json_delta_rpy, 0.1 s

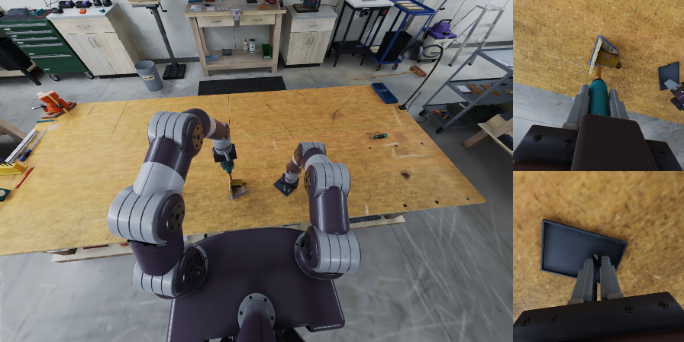R 463 -241 20, 0 0 -100, -44 -90 0, 12. L 483 80 285, 0 0 -100, 12 -99 0, 29. Base. Camera 14 -8 954, 54 -5 -84, -10 -99 0

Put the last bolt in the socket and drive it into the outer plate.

{"right": {"position": {"x": 0.2, "y": -0.6, "z": -1.2}}, "left": {"grip": 0.00}}
